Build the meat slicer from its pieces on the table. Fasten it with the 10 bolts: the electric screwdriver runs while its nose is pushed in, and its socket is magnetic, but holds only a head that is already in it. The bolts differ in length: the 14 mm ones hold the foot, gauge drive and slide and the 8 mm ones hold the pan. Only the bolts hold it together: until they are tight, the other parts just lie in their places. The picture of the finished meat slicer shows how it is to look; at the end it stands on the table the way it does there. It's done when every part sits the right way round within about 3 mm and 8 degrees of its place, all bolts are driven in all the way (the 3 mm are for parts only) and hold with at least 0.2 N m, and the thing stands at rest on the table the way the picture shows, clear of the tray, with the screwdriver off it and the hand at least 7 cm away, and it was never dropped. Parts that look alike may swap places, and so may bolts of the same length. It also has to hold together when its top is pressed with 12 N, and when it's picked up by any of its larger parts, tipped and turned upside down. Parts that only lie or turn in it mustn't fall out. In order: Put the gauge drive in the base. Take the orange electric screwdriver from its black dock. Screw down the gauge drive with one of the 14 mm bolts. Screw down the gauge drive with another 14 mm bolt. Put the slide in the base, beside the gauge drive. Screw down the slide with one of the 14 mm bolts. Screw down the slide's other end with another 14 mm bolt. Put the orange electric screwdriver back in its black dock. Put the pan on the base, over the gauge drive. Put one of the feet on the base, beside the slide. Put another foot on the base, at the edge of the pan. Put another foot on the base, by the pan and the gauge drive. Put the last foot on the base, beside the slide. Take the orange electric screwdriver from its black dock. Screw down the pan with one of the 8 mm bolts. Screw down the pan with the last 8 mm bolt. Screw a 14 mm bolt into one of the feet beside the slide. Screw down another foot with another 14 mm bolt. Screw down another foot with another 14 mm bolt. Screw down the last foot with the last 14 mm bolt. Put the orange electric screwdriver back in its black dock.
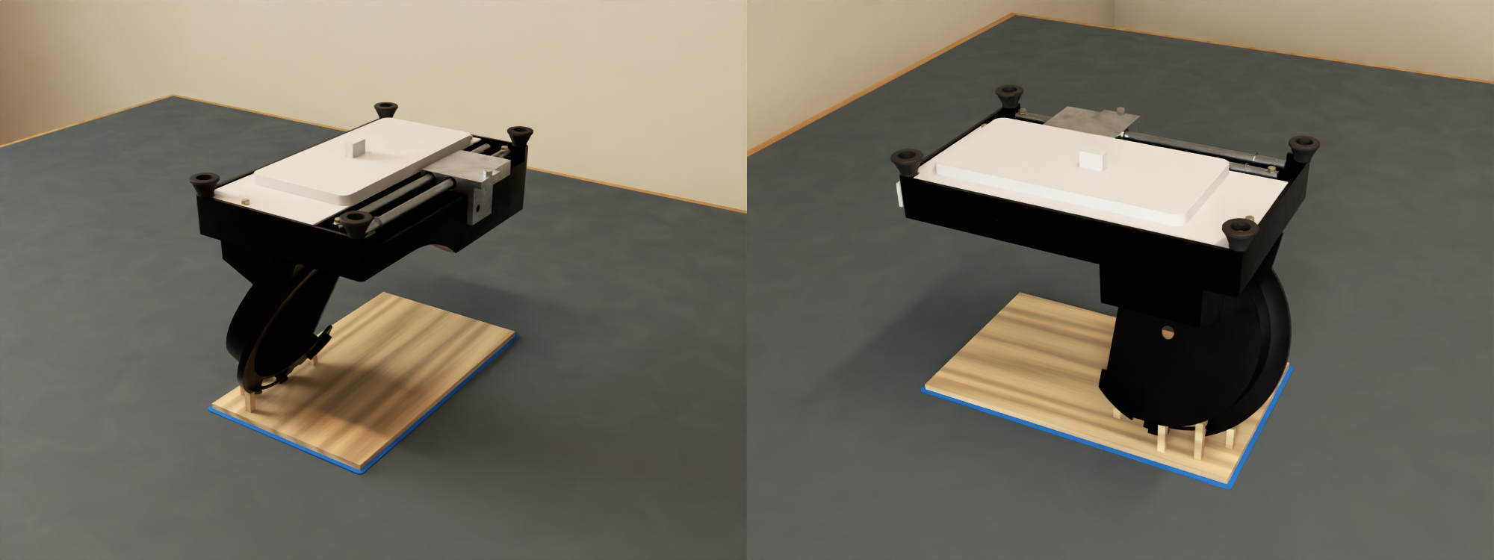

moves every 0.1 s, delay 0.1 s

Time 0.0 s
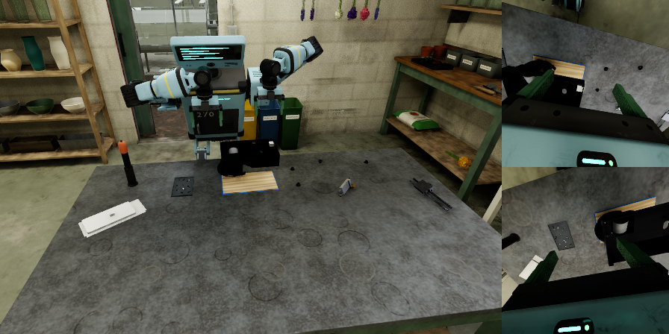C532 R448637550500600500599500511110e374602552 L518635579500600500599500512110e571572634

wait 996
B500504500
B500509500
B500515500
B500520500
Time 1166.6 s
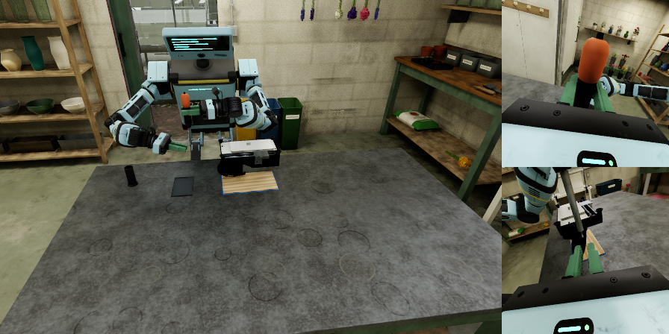C532 R425657535597522494494499400012e324657598 L425613534402499479479500598029e516653599

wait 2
R496498498503501501500 L500496500
R491495495506502503500 L500490500
R483489491510504506500 L500484500
R475483487515507509500 L500480500
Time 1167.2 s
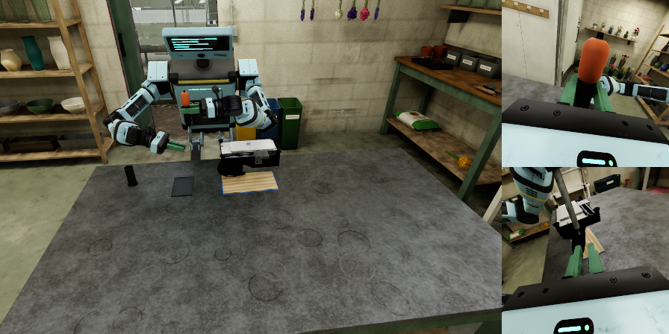C532 R422656533596526494492506400012e323655597 L425610534402499479479500598029e516652599

R468479483519509511500 L500482500
R464477480522511512500 L500486501
R462476480522513513500 L500492500
R461476480522514513500
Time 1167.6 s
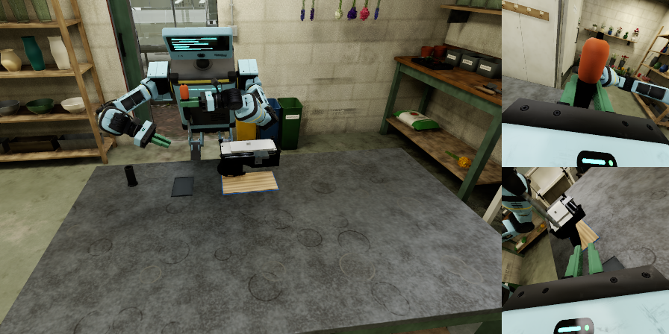C532 R406645525588546490471535411012e318637594 L425603534402499479479500598029e516647597

R463478482520514512500
R467481484517513510500
R476485488512510507500
R485489492508507505500
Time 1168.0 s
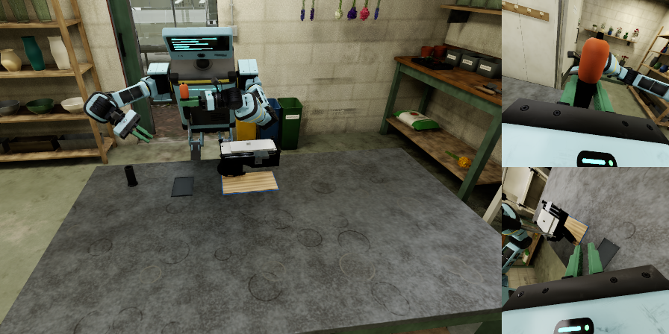C532 R392637518579560488451550428012e319628592 L425603534402499479479500598029e516647596

R493495496504503503500
R499498499501501501500
hold
R500500500
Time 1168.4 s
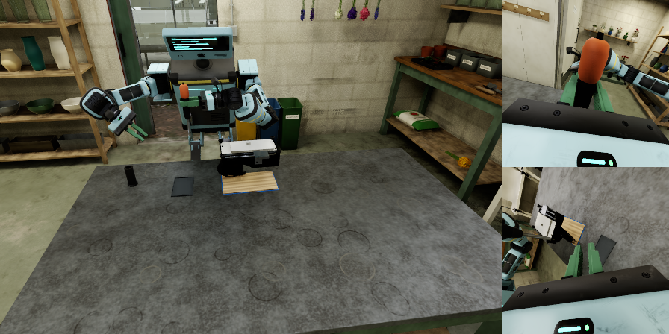C532 R390635517576564488446552434012e320624591 L425603534402499479479500598029e516647596

hold
hold
B501502500
B504506500
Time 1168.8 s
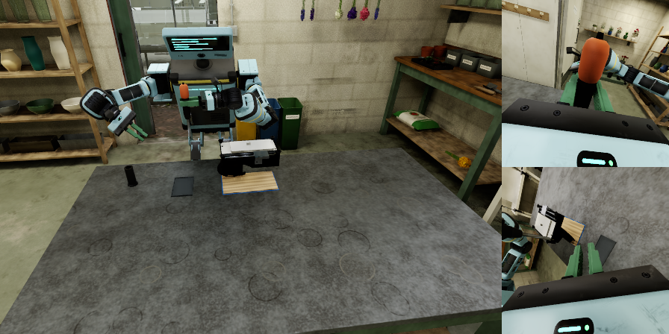C532 R389635517576564488446552433012e320624591 L425603534402499479479500598029e516647596

B507512500
B510519500
B513524500
B516527500
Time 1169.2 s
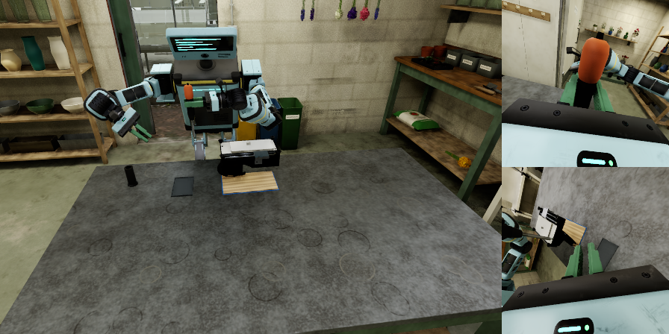C532 R398635513576563488446552433012e328624588 L433603530402499479479500598029e524647593

B518530500
B519533500
B520535500
B520535500
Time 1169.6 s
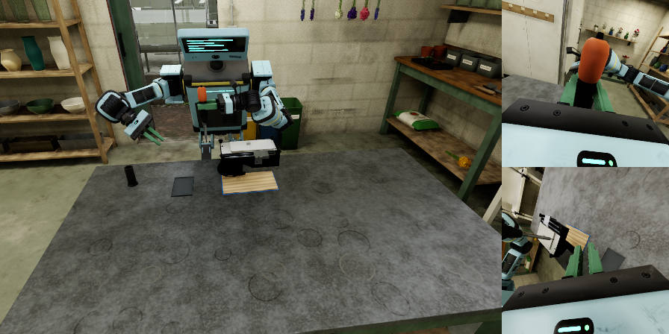C532 R410635507576563488446552433012e339624583 L446603524402499479479500598029e535647588

B520534500
B519533500
B517530500
L500499501 B515526500
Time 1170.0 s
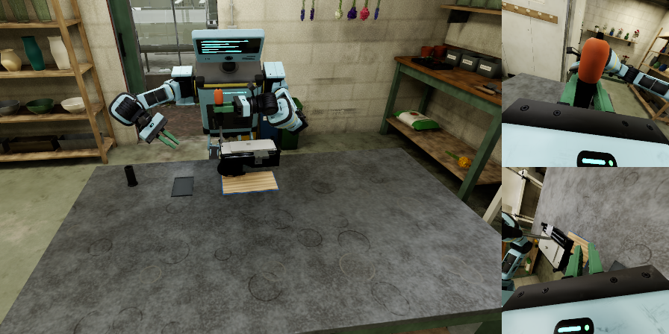C532 R427635500576564488446552433012e355624576 L463603517402499479479500598029e552647581

B513522500
B510518500
B507513500
B504506500
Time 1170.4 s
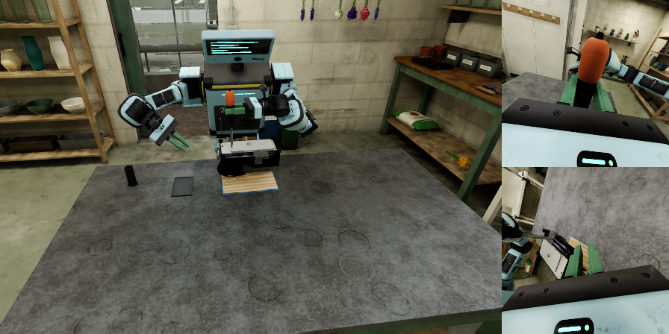C532 R437635496576564488446552433012e366624571 L473603513402499479479500598029e562647576

hold
hold
hold
hold
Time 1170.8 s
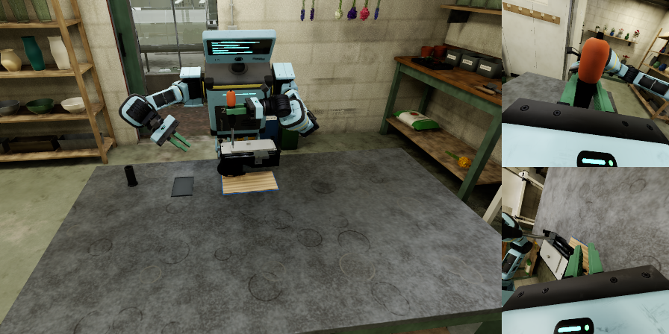C532 R437635496576563488446552433012e368624570 L473603513402499479479500598029e564647575

hold
hold
hold
hold
hold
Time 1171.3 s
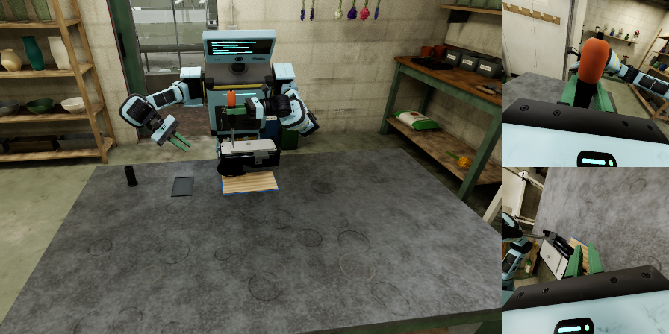C532 R437635496576564488446552433012e368624570 L473603513402499479479500598029e564647575

hold
hold
hold
hold
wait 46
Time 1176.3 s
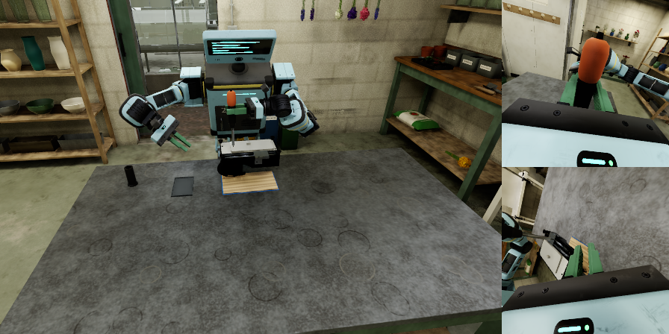C532 R437635496576564488446552433012e368624570 L473603513402499479479500598029e564647575

hold
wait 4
R503500501499499500503 L503500501
R507501503498498500500 L508500503500499500500
R517504507497496500523 L517501505500498500500
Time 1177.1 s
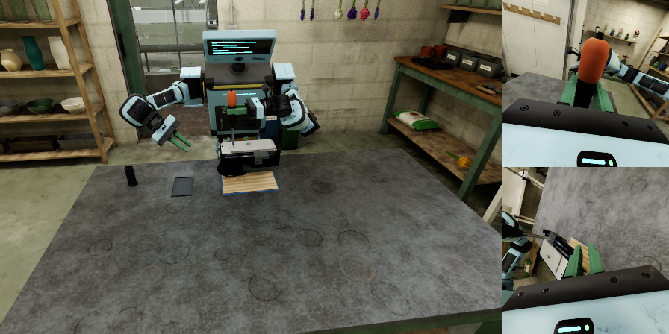C532 R438635496576563488447551432015e368624570 L474603513402499479479500598029e564647576

R529506511495493500500 L528503508500497500500
R539507515493490500500 L537505512500497500500
R544507517492489499500 L543505514500496500500
R547509519491489499500 L546505513500496500500
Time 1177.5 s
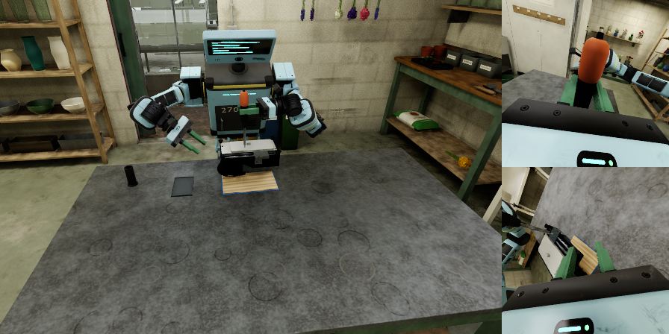C532 R452638501578563492456545422036e370626569 L487605517403500474474500597029e574651580

R547510519491489499500 L547505512500496500500
R547509518491488499500 L546505511500495500500
R547509517491488499500 L545505511500495500500
R548508517491489499500 L540507510500496500500
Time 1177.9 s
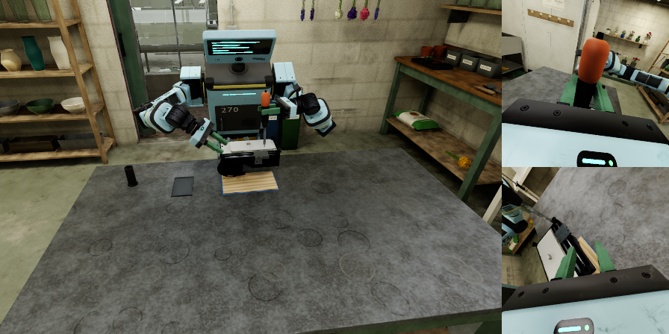C532 R473642509579561497471533410036e377631565 L508607522406500467467500594029e589655591

R548509517491489498500e525505490 L533509508500497500500
R548510518490488498500 L524511505500498500500
R547508518490489498500 L513511503
R546508518491489498500 L505509502
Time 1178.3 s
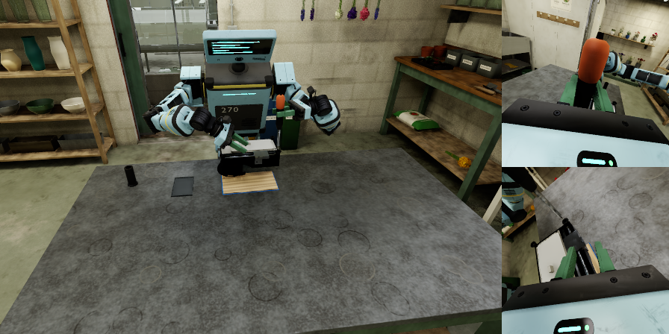C532 R495646516581559502488520403036e389633560 L521612525407500463463500593029e597658601

R546510518491489497500 L501506500
R544510517491490497500 L500504500
R539508516492491498500
R530505512493493498500
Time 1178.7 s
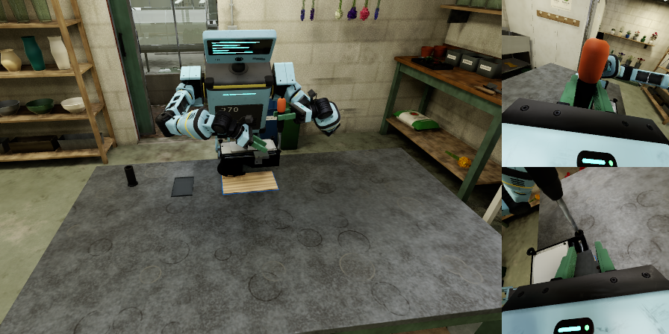C532 R515650524582557508505506400036e403637557 L522615525407500463463500593029e598660603

R519504508495495498500 L500499500
R510502504
R504500502
hold
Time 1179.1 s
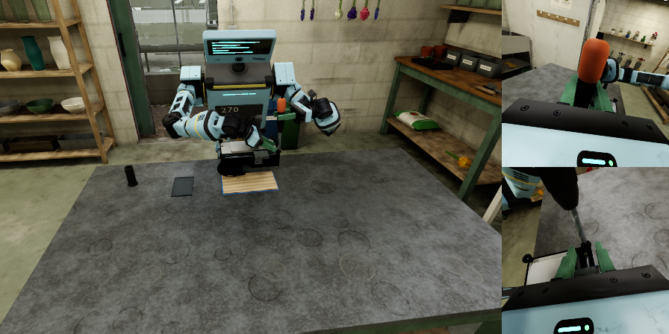C532 R523652527582556510511500401036e410638556 L522615525407500463463500593029e598660603

hold
hold
hold
hold
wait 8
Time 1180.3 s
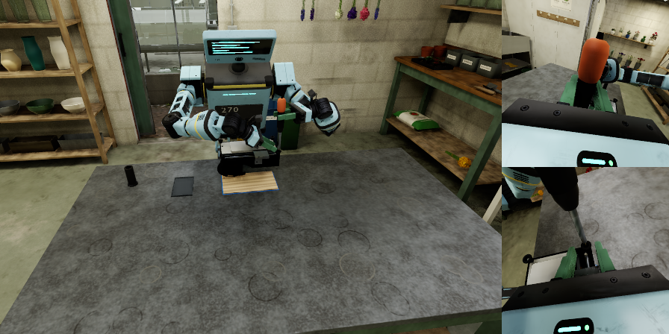C532 R523652527582556510511500401036e410638556 L522615525407500463463500593029e598659603

hold
hold
hold
hold
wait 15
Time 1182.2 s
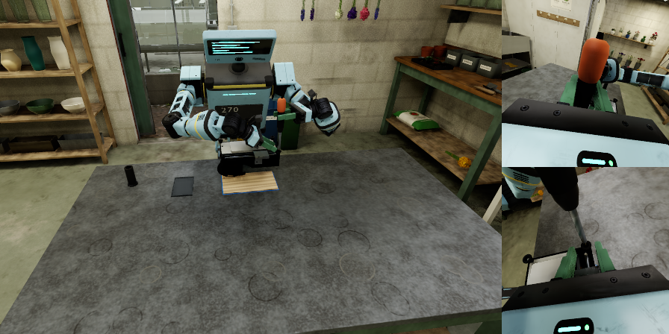C532 R523652527582556510511500401036e410638556 L522615525407500463463500593029e598659603

hold
hold
hold
hold
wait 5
